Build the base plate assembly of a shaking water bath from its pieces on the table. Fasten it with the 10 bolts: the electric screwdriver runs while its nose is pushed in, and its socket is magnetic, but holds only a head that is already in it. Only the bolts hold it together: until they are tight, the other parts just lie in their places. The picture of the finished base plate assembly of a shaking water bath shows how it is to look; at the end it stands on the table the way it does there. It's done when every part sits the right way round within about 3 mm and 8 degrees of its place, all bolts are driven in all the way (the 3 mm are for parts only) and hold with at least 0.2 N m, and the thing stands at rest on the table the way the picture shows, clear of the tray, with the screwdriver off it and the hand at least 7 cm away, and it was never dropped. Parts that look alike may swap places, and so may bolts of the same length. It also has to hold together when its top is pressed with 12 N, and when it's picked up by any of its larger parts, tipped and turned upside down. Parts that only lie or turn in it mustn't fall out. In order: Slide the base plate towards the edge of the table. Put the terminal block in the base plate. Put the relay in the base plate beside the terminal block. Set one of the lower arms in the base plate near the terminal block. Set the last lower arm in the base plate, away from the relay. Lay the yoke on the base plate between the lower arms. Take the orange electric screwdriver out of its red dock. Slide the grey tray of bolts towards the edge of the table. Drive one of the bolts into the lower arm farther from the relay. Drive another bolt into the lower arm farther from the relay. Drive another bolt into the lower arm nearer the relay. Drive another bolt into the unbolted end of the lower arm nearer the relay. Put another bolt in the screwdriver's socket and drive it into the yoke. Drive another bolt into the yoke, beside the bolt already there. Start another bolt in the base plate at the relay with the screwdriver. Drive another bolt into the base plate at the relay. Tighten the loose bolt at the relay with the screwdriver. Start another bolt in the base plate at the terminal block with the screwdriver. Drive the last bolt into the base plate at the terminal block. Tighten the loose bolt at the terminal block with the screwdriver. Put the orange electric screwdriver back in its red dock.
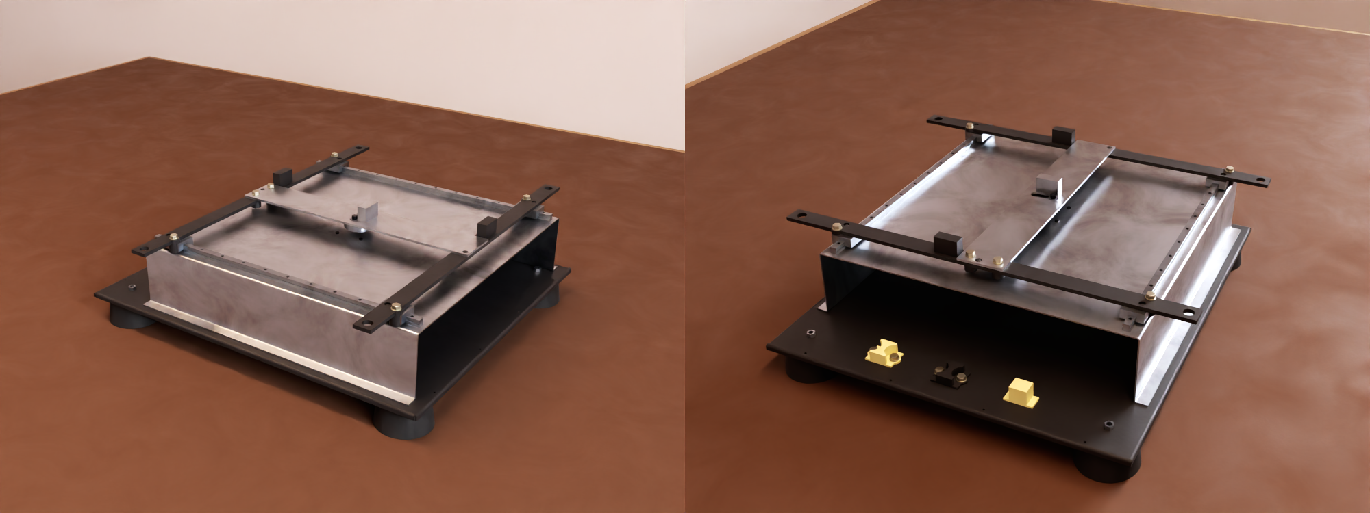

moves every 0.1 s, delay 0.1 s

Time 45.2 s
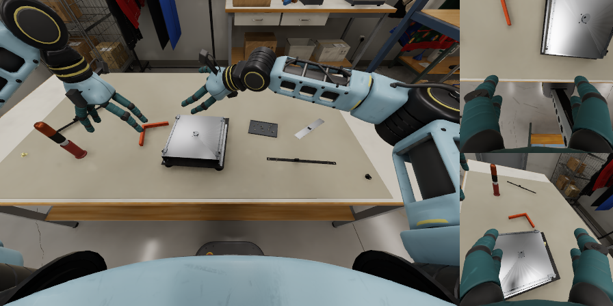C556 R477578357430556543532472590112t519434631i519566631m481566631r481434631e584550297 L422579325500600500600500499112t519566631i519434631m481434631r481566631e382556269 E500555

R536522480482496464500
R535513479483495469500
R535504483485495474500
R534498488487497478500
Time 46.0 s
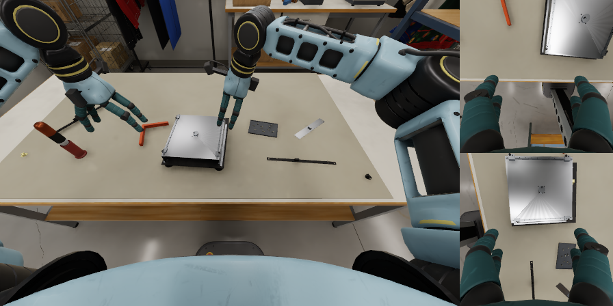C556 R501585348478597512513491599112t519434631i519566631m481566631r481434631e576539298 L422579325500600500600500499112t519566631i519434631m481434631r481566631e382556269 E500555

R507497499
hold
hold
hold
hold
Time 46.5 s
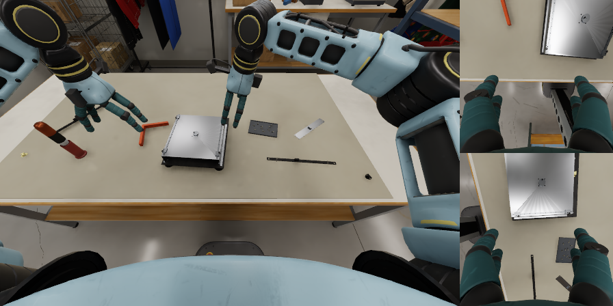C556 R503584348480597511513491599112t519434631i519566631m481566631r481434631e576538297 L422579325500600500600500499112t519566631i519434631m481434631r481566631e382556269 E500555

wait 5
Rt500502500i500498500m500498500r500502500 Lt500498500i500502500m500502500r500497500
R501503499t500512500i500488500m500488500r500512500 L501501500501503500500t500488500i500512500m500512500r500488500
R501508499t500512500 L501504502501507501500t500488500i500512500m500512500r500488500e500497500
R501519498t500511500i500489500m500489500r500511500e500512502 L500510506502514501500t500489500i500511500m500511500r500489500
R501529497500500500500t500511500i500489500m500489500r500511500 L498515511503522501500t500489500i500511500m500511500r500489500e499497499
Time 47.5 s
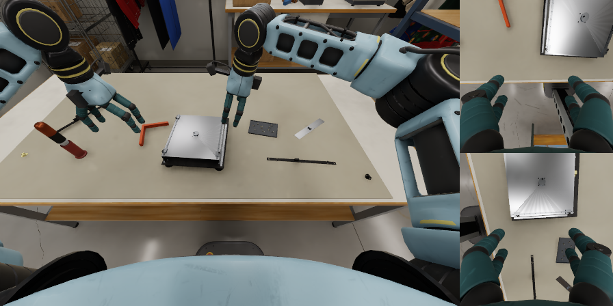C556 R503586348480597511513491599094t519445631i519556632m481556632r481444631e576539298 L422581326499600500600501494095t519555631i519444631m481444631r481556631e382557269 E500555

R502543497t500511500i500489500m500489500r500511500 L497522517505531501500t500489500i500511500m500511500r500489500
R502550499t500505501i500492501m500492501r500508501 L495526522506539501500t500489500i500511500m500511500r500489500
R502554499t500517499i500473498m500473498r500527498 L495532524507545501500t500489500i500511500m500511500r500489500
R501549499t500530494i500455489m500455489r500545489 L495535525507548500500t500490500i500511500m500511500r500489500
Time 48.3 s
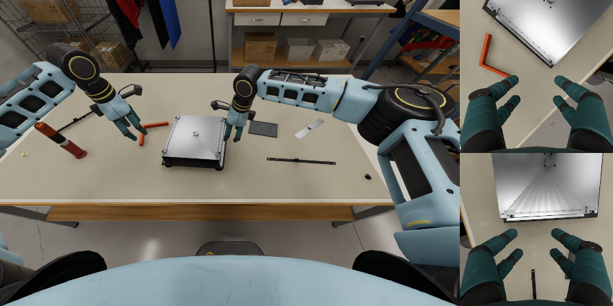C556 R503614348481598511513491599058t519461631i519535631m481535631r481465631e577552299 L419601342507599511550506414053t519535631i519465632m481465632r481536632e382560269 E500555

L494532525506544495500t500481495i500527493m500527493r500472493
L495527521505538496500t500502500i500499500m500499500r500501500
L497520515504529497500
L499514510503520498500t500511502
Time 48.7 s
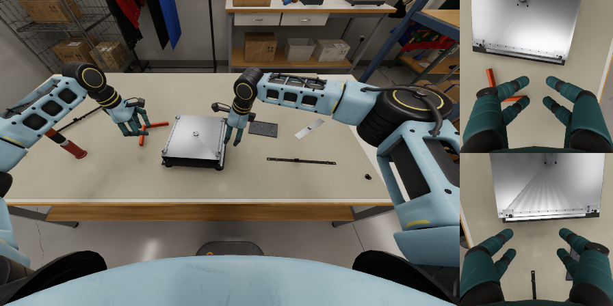C556 R503616348481597511513491599069t519457631i519543631m481543631r481457631e577553299 L417613352520598509497510401039t519529631i519474630m481474630r481526630e385566273 E500555

L499507506502511498500r500507501
L500503502
hold
hold
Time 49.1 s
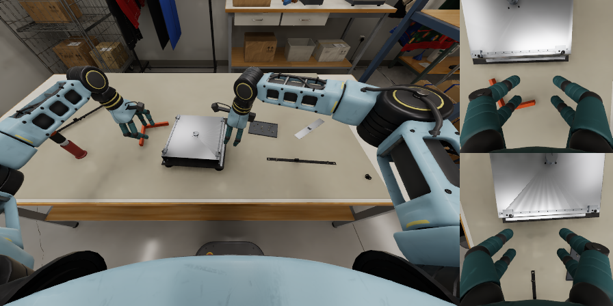C556 R503615348481597511513491599069t519457631i519543631m481543631r481457631e577553299 L417615353522597508487512402049t519533631i519467631m481467631r481533631e386567274 E500555

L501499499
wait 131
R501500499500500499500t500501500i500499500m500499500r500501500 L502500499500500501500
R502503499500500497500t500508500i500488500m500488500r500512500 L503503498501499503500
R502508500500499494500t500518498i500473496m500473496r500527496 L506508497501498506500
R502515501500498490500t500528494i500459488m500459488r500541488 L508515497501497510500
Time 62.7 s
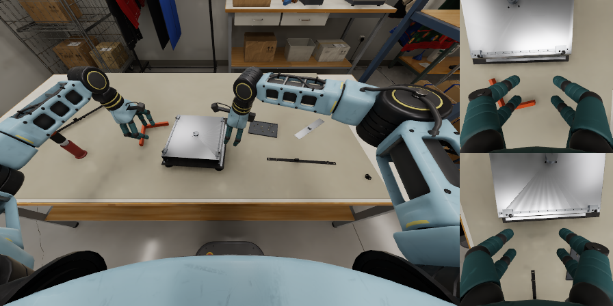C556 R503616348483598511513491599060t519462631i519537631m481537631r481463631e576553299 L417616353521597509488512401050t519533631i519467631m481467631r481533631e386567274 E500555

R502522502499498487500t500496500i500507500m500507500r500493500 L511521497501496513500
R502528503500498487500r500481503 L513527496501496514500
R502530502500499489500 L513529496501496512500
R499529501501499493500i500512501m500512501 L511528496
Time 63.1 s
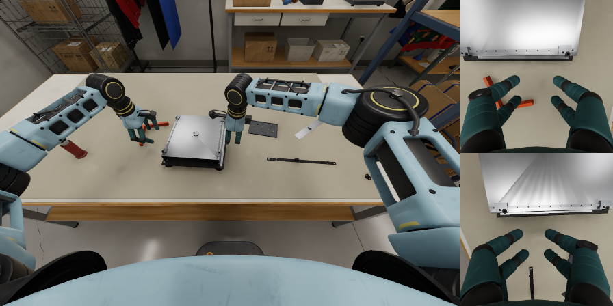C556 R504623349495599510510491599043t519467630i519527630m481527630r481473630e569554301 L420623353507599511490512401050t519533631i519467631m481467631r481533631e388568275 E500555

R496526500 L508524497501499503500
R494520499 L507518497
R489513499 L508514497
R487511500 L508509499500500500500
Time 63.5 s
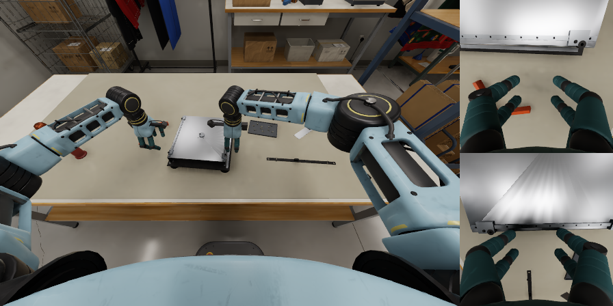C556 R503631349501600510507490599061t517462630i519538631m481538631r481462631e563559302 L422631352501599512491512401050t519533631i519467631m481467631r481533631e389572276 E500555

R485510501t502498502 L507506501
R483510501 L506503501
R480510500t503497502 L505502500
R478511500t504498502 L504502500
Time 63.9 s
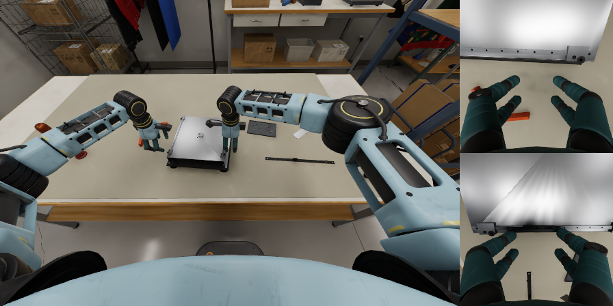C555 R501632351500600508506492599060t515461630i519538631m481539631r481461631e559560303 L425633353500599512491512401050t519533631i519467631m481467631r481533631e389573279 E500555

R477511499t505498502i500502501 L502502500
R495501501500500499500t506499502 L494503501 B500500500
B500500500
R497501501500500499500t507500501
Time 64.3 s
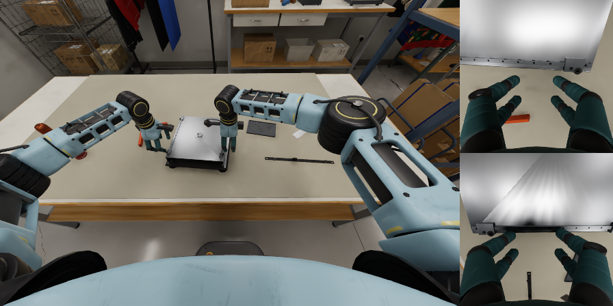C555 R499632351501600508507492599061t515460631i519537631m481539631r481461631e557560303 L426633352500599512491512401050t519533631i519467631m481467631r481533631e388573279 E500555

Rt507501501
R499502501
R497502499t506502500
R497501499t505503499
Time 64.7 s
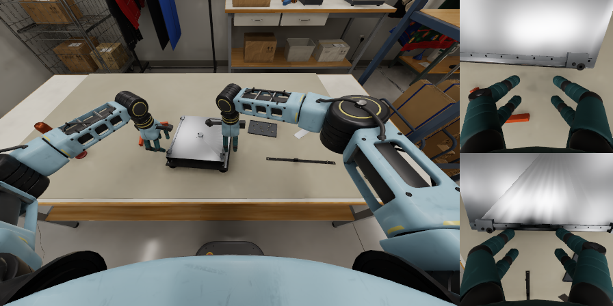C556 R502631350502600507505493600062t518459632i519538631m481539631r481461631e560559302 L426634352501599512491512401050t519533631i519467631m481467631r481533631e390573278 E500555

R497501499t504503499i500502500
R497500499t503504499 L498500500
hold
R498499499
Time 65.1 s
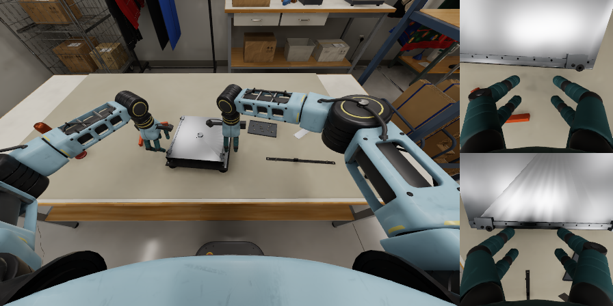C556 R503631350502600508505492600064t521460631i519540631m481539631r481461631e561559302 L426634352501599512491512401050t519533631i519467631m481467631r481533631e390573278 E500555

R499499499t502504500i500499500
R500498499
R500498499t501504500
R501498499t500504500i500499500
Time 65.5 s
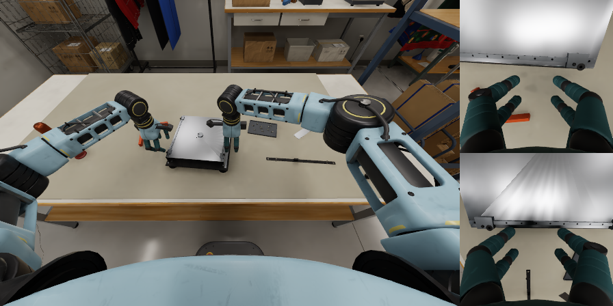C556 R503631350502600508505492600063t522461631i519540631m481539631r481461631e562559301 L426634352501599512491512401050t519533631i519467631m481467631r481533631e390573277 E500555

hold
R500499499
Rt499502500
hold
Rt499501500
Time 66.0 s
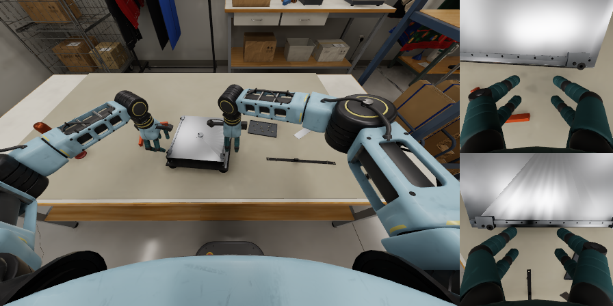C556 R503631349502600508506492599059t521464631i519539631m481539631r481461631e563559301 L426634351501599512491512401050t519533631i519467631m481467631r481533631e391573277 E500555

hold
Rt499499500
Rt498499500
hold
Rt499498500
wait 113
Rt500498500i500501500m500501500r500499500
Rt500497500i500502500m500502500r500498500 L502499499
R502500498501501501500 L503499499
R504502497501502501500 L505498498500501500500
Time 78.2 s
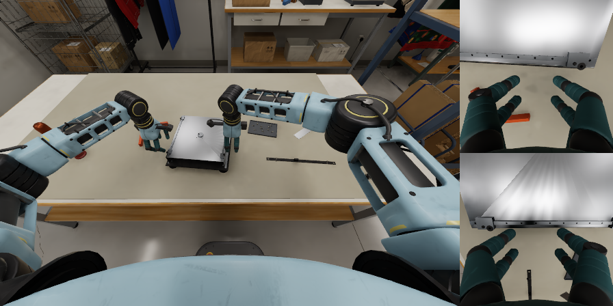C556 R503631349502600508507492599063t518460631i519540631m481539631r481461631e563559301 L427634351501599512491512401050t519533631i519467631m481467631r481533631e391573277 E500555

R506503496501503501500m500501500 L506497498
R506504495501503501500 L507497498500501501500
R504504495501503501500 L507498498500501501500
R502504495 L507501498
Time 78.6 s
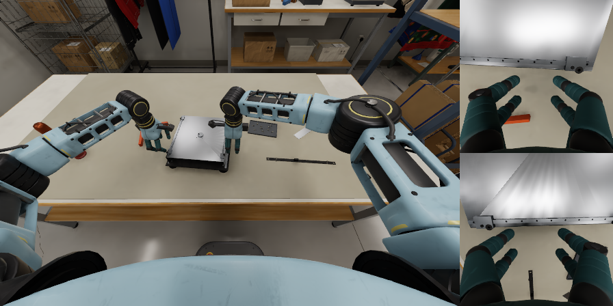C556 R505632349501600509510491599066t518459631i519541631m481540631r481460631e566559301 L428633351501599512491512401050t519533631i519467631m481467631r481533631e391573277 E500555

R500504497 L506502498
R499503498 L505502498
R498502499 L505501498
R497501499 L505500498
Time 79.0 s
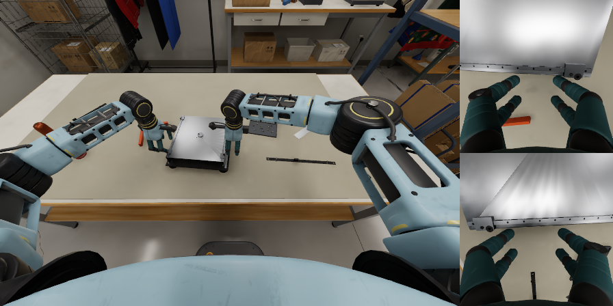C556 R504634348501600510511490599066t518459631i519541631m481540631r481460631e566560301 L430634351500599512490512401050t519533631i519467631m481467631r481533631e392574278 E500555

R496500499 L505499498
R495500499 L505498498
R495500500 L506498498
L506499498
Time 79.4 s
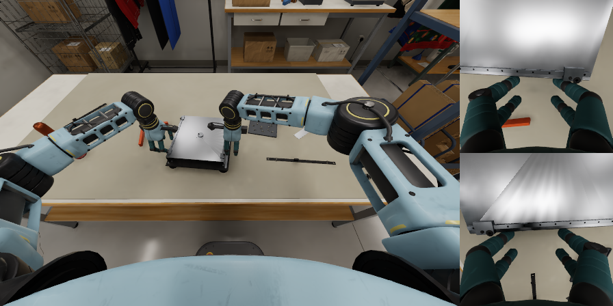C556 R503634348501600509511490599066t518459631i519541631m481540631r481460631e565560301 L431634351500599512490512401049t518532631i519467631m481467631r481533631e392574278 E500555

R496499499 L506499498t501502501
Rt501501500
Rt502501500 Li500500501
Ri500501499 Lt501503500
hold
Lt502503500
Rt502501500i500501500
Lt502503500
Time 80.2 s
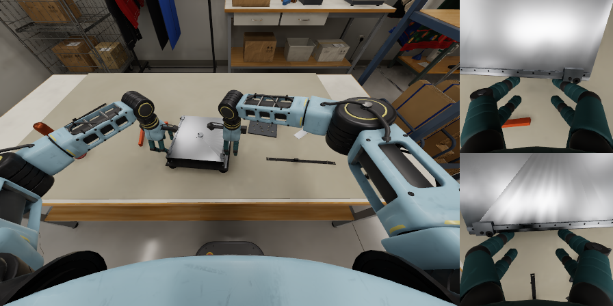C556 R503634348501600509511491599066t518459631i519541631m481540631r481460631e564560301 L431634351500599512489512401049t518532631i519467632m481467631r481533631e392574278 E500555

R495499499 Lt502504500i500499500
hold
hold
Lt501504499i500499499
Rt502502500
hold
hold
Lt501505500
Ri500501501
Lt501505501
hold
hold
Ri500502500 Li500498501
Lt502505500
Rt503502500
Lt502506500
Li500498500
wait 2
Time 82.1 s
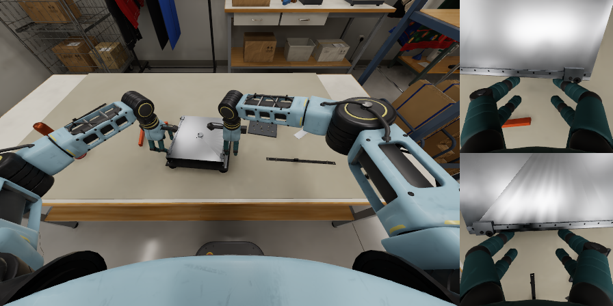C556 R503634348501600509510490599066t519459631i519541631m481540631r481460631e564560301 L431634351500599512489512401049t519533631i519467631m481467631r481533631e392574278 E500555

Ri500502499 Lt501506500
Rt502502500
hold
R495499499
Rt501502501 Li500497500
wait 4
Rt502502500i500502501
hold
Rt502502499
Ri500501500 Lt501507500
hold
hold
hold
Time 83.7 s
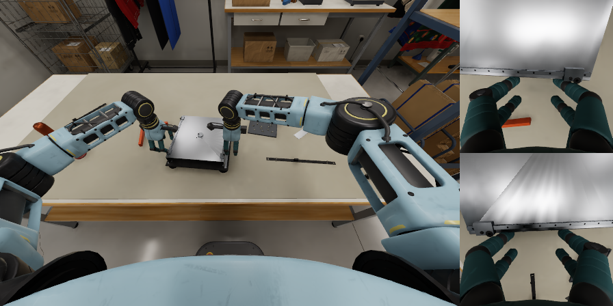C556 R503634348501600509510490599066t519459631i519541631m481540631r481460631e564560301 L431634351500599512489511401050t518533631i519467631m481467631r481533631e392574278 E500555

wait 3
Li500496500
hold
hold
Ri500502500 L507499497
R493499499 L508499498
R492499498t502503501 L509499496i500497500
R492499496 L510499494
R492499493 L510499489
R492499488501500502500t502502500 L511499484500498499500t502507500
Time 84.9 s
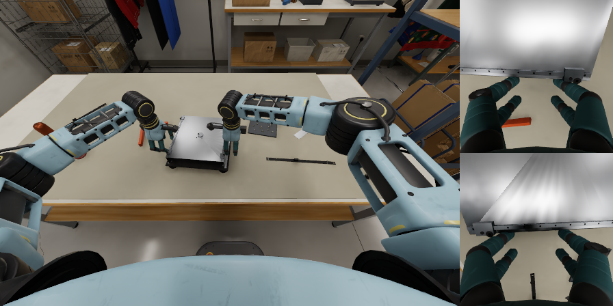C556 R503634348502600509511491599066t518460631i519541631m481540631r481460631e564560301 L431634351500599512489511401050t518533631i519467631m481467631r481533631e392574278 E500555

R493499482501499502500 L510499476500497499500i500498500
R494498476500498502500t502498500i500498500 L510500469501497499500
R495498471500498501500i500496500e506496500 L511500464501497500500t502510500
R496498468500498501500t503490500i500496500 L512501461501498500500t502511500i500501500e488498485
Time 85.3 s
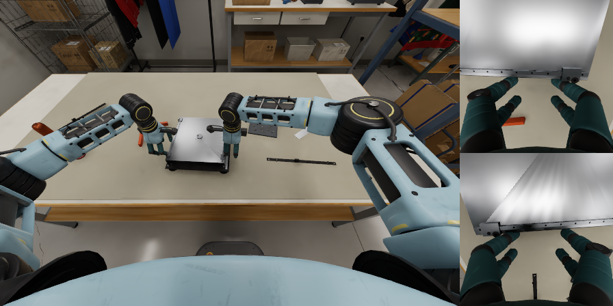C556 R503634343501600510509490599060t518469631i519544631m481540631r481460631e568560299 L431634345500599511492511401050t518530631i519464631m481467631r481533631e389573273 E500555

R495498468500498501500t503486500i500496500 L513501460500498500500t502513500i500503499
R495499468500498501500t503483500 L513500460500497500500t502515501i500505500
R495500470500498500500t503482499 L512501463
R494500472t504481499i500498500 L510501465501497500500t502514501i500505500
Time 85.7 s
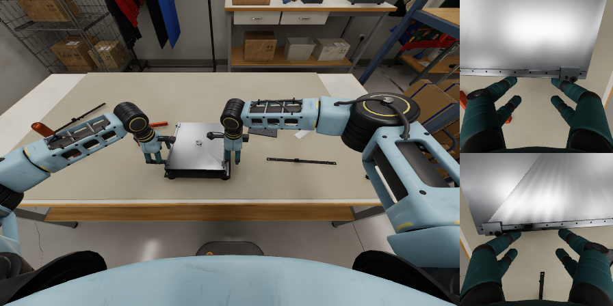C556 R504633335500600509505491599056t518469631i519541631m481540631r481460631e571557299 L432633334499599511495511401051t519530630i519463631m481467631r481533631e384571267 E500555

R492500475500499500500t504480498 L507501470t502513500i500506499
R490501479t504479498 L502501475i500506499
R482501484501500501500t504479498 L494501483i500506499
R472501488t503479498i500501500 L484501489500499500500t501501500m500503500r500497500
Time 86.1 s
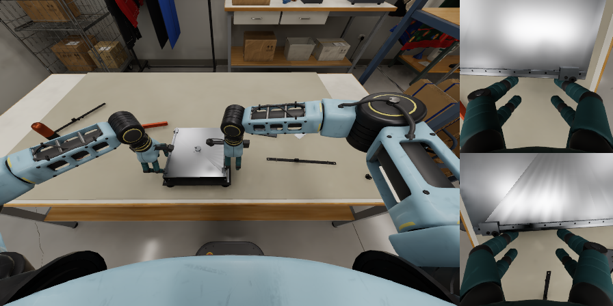C556 R503633329500600509502491600058t519464631i519539631m481540631r481460631e573557299 L431633325499599512497512401055t519536631i519465631m481467631r481533631e380569262 E500555

R466500492i500502500 L479501495t500485499i500515498m500515498r500485497
R464500494t503484498i500505500 L478501498t500475495i500526493m500528492r500471491
R469500496i500508500 L483501500t500470492i500533487m500535486r500465486
R477500498500499501500t500498500i500505500m500496500r500503500 L492500501t501479494i500520493m500520492r500479492
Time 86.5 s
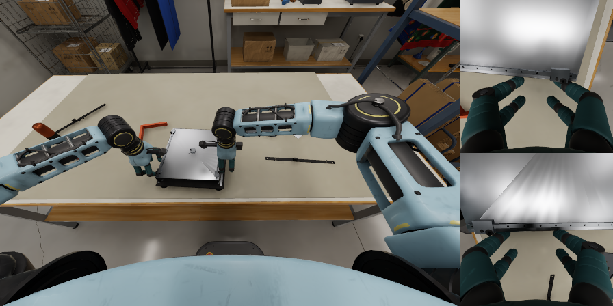C556 R496634328501600510504490599066t520450630i519533631m481540631r481460631e564559302 L423634324499599511497511401028t518527630i519483628m481485627r481514627e376567258 E500555

Rt499512501i500494500m500486499r500514499 Lt501488498i500506499m500505500r500495500
R489499499t498524500i500479496m500473495r500527495 Lt501497501i500494505m500496504r500504504
Rt499530497i500468491m500466490r500535490 Lt501500501i500490505m500493504r500507504
Rt499521497i500478495m500482495r500518495 Lt501501501i500488505m500492503r500509503
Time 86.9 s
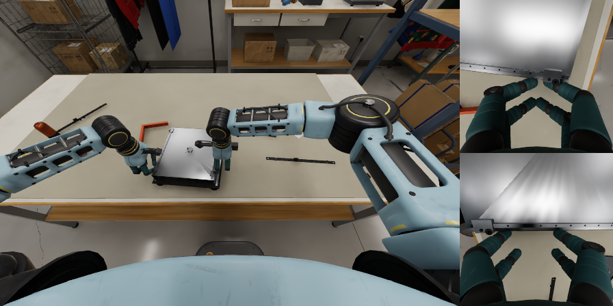C555 R494634329501600510506490599057t519459631i519533631m481529630r481471631e564559302 L422634324499599512497512401008t518518629i519494624m481492626r481507626e377567258 E500555

Rt500503499i500491498m500504501r500496501 Lt501501501i500487505m500492503r500509503
Rt500493501i500500501m500517505r500482505 Lt501501501i500489503m500493502r500507502
Rt500490502i500503501m500519505r500481505 Li500492502m500494502r500505502
Rt500490502i500505501m500515503r500485503 Lt501500500i500494501r500504501
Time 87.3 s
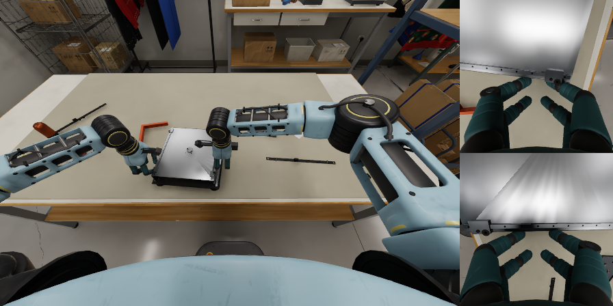C556 R494634329501599510506490599037t518474629i519527630m481518628r481482628e564559301 L422634324499599511497511401022t517522630i519484629m481484629r481516629e377567257 E500555

Rt500492501i500506500m500511502r500489501 Lt501501500i500494501m500497501
Ri500506500m500508501r500492500 Lr500502501
R492499498t500496500i500507500m500506500r500494500 L503500501m500498500
R494499498t500497500m500504500r500496500 L501500501i500496501r500502500
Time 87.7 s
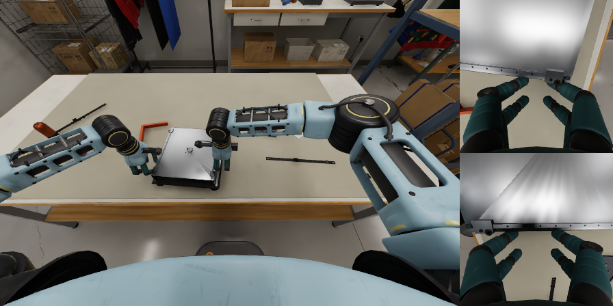C556 R494634328501600510506490599050t518464631i519531630m481533631r481467631e564559302 L422634324499599512497511401027t517523630i519480629m481480630r481519630e377567258 E500555

R497499499i500507500m500503500r500497500 L498500501r500501500
R501499500t500498500i500506501m500503500r500497500 L494500501
R505499501i500506501 L491500501i500498501
R509496501t500498500i500509501m500504500r500496500 L488497502t501506501i500492501m500491501r500510501
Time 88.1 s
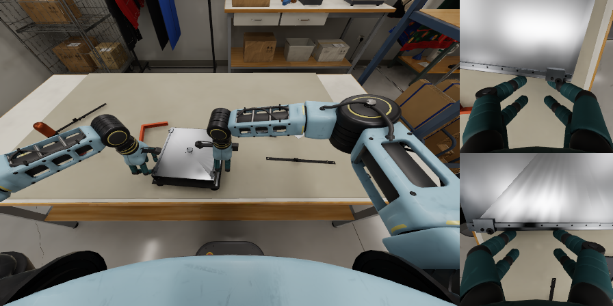C556 R494634328500600510505490599055t518462631i519533630m481537631r481463631e565559302 L421634325499599512498512401031t518524630i519477630m481479630r481521631e377567257 E500555

R500500499500500500500i500510500 L501499499500500500500t500510501i500490501m500488501r500512501
Lt500508500r500511500
Ri500502500 Lt500504500m500494500
Ri500499500
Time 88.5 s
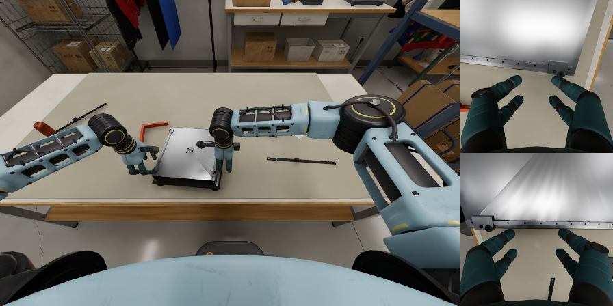C556 R495634328500600510504490599066t518460631i519542631m481541631r481459631e567559301 L420634325500599512498512401047t518532631i519469631m481469631r481530631e377566257 E500555

hold
hold
R500499499
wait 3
R501499499i500499500 L500499499
R506495501500498500500 L494495501
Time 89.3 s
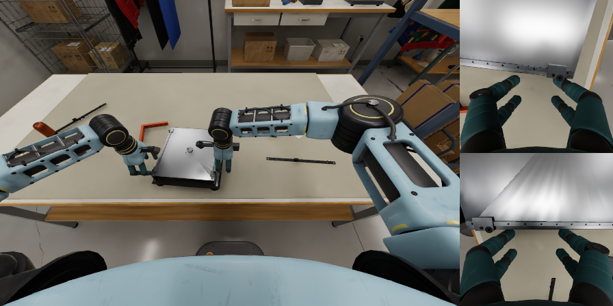C556 R495634328500600510505490599066t518460631i519542631m481541631r481459631e566559301 L421634324500599512498512401050t519533631i519467631m481467631r481533631e377566257 E500555

R512488503500496500500 L488489503
R514479503500496501500i500498500 L486479502500499498500
R512471500500497503500i500499500 L490471500500500496500
R508466499500499508500 L493463499501501491500
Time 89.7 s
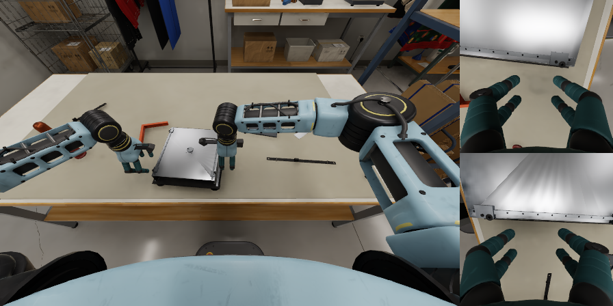C556 R499629329499600510501490600065t518460631i519541631m481541631r481459631e570557301 L417629325501599511499511401050t519533631i519467631m481467631r481533631e377565255 E500555

R506463499500499514500i500501500 L494460500500502486500
R505469500500499515500e530493492 L495466500500501485500
R505476500500499513500 L497475500500501487500
R504487501 L499486500
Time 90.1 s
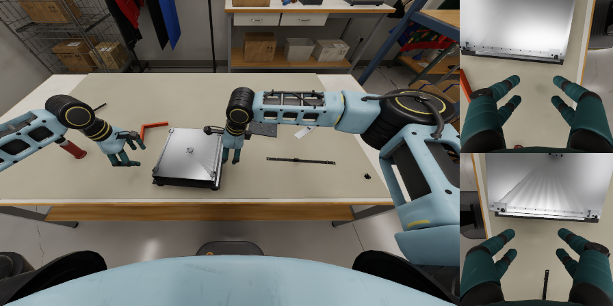C556 R500618329484598510501490599065t518460631i519541631m481541631r481459631e580555299 L415618326516598511499512401050t519533631i519467631m481467631r481533631e374561250 E500555

R502494500
hold
hold
hold
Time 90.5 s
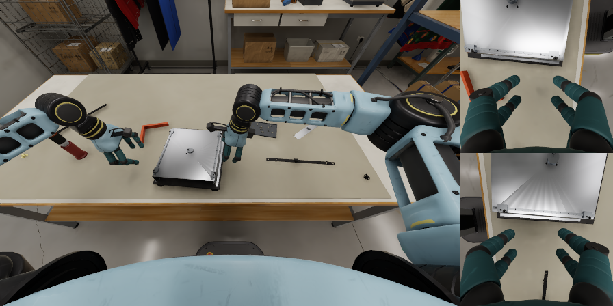C556 R500617329480597510501490599065t518460631i519541631m481541631r481459631e583555297 L415616326520597511499512401050t519533631i519467631m481467631r481533631e374559249 E500555

L501499499500500500500
hold
R501500499
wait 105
Rt500499500
Rt500494501i500505501m500505501r500495501
Rt500486502i500514502m500514502r500486502
Rt500482501i500521501m500521501r500479501
